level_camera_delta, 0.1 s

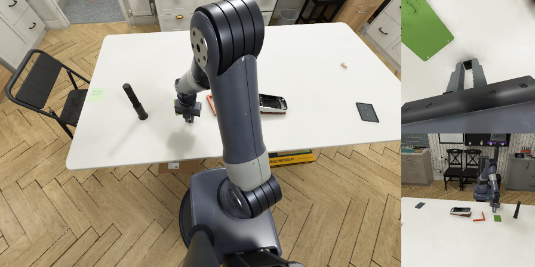R -53 656 422, 0 100 -1, 99 0 -17, 17. Base. Camera 676, 0 88 47, 100 0 0

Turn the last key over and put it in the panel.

R501501500501500500495
